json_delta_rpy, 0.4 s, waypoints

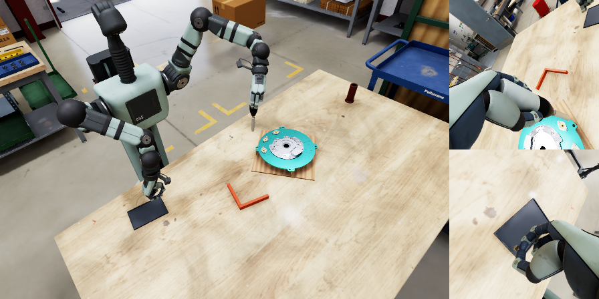R 442 -154 91, 3 45 -89, -19 -87 -45, 0, tips 15 35 90, 18 45 91, 6 37 55, -9 35 49. L 478 326 290, -1 -9 -100, -71 70 -6, 27, tips 14 -19 105, 21 -59 105, 6 -58 106, -9 -36 46. Base. Camera 1124 -329 983, -56 41 -72, 65 75 -7

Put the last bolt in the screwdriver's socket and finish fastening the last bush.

{"right": {"position": {"x": 2.2, "y": 17.9, "z": 15.0}, "rotation": {"roll": 8.7, "pitch": -8.3, "yaw": 10.8}, "thumb": {"thumb_x": 1.8, "thumb_y": 10.0, "thumb_z": -6.0}, "index": {"index_x": -0.2, "index_y": -9.0, "index_z": -6.0}, "middle": {"middle_x": 0.0, "middle_y": 1.0, "middle_z": -2.0}, "ring": {"ring_x": 0.0, "ring_y": 1.0, "ring_z": -1.8}}, "left": {"position": {"x": 3.1, "y": -42.3, "z": 20.0}, "rotation": {"roll": -1.1, "pitch": -0.1, "yaw": -3.8}, "grip": 0.14, "thumb": {"thumb_x": 3.3, "thumb_y": -30.0, "thumb_z": -11.0}, "index": {"index_x": -2.4, "index_y": 15.8, "index_z": -4.6}, "middle": {"middle_x": -1.6, "middle_y": 15.4, "middle_z": -6.0}, "ring": {"ring_x": 0.1, "ring_y": 0.1, "ring_z": 0.4}}, "base": {"forward": 0.0, "left": -0.8, "turn_left": 0.0}}
